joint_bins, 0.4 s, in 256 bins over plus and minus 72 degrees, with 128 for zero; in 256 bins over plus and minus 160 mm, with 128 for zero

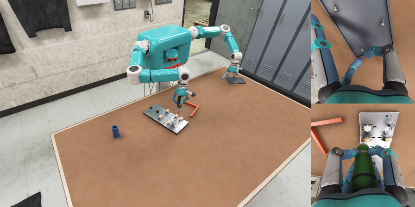R joints 69 58 -58 99 -95 96 -2, 481 -275 157, 0 -3 -100, -58 -81 3, 28, tips 0 -21 121, 22 0 122, 0 20 122, -19 0 122. L joints 53 83 -73 99 -93 65 17, 414 462 26, 0 -1 -100, 98 -21 0, 10, tips 0 12 111, 95 0 110, 0 -11 111, -96 0 108. Torso joints 407. Base. Camera 1071 -954 895, -60 48 -65, 63 78 0

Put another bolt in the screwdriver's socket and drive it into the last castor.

129 129 129 129 129 130 129 26 128 129 127 128 128 128 128 128 128 128 128 128 128 127 127 127 127 128 128 20 128 128 128 128 128 128 128 128 128 128 128 128 128 128 128 128
